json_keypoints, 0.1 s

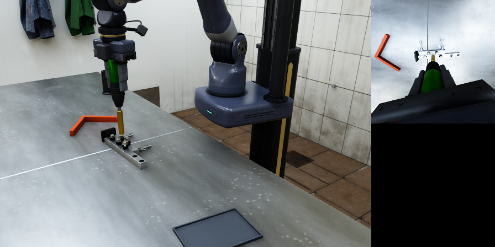R 532 238 958, -1 -1 -100, -50 87 0, 36. Base. Camera 699 1122 1218, -35 -85 -39, -92 38 0
{"arm": {"points": [532.6, 238.6, 1078.1, 545.8, 213.3, 958.2, 517.6, 262.2, 958.1]}, "base": [0.0, 0.0, 0.000]}

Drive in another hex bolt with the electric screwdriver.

{"arm": {"points": [521.3, 235.6, 1078.2, 523.3, 225.7, 958.2, 517.3, 245.0, 958.2]}, "base": [0.0, -0.2, 0.000]}
